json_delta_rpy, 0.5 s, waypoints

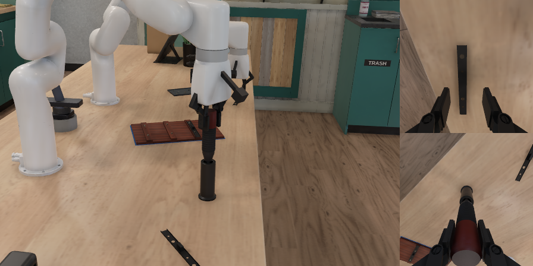R 566 -442 223, 0 1 -100, -64 -77 -1, 34. L 628 405 68, 0 -1 -100, -99 17 -1, 50. Camera 629 -1479 593, -8 93 -37, 100 9 2

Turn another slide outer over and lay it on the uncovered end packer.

{"right": {"position": {"x": 0.3, "y": -0.1, "z": -11.0}, "rotation": {"roll": 0.0, "pitch": 0.1, "yaw": 0.0}, "grip": 0.00}, "left": {"position": {"x": 0.0, "y": 0.0, "z": 0.1}}}
